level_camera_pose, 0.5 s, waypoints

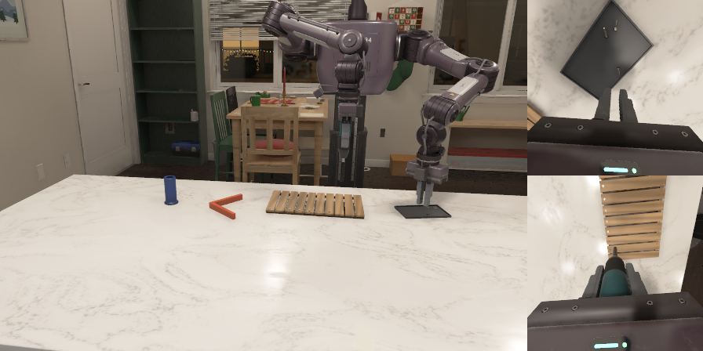R 245 276 1221, -1 100 0, 16 0 99, 33. L 493 455 1191, 0 100 0, 66 0 -75, 12. Base. Camera 1273, 0 30 95, 100 0 0
R561569555499600500516500599033 L623614548500600500566500425012 B500500500

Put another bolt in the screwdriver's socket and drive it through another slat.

R561569555499600500516500599000 L627618547500600501588500452012
